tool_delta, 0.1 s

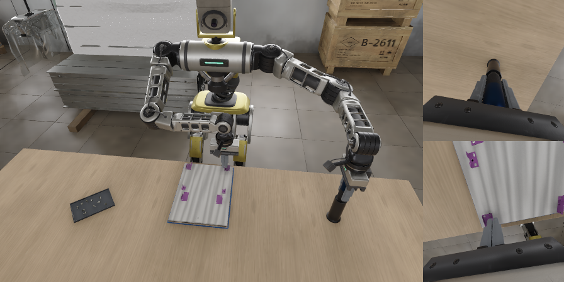R 32 787 807, 1 100 0, -99 0 13, 0. L 408 697 571, 0 100 0, 13 0 99, 31. Base. Camera 1590, -2 63 77, 100 3 0

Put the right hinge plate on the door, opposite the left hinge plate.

R501500506500500500501 L500500501500500500470 B500500500
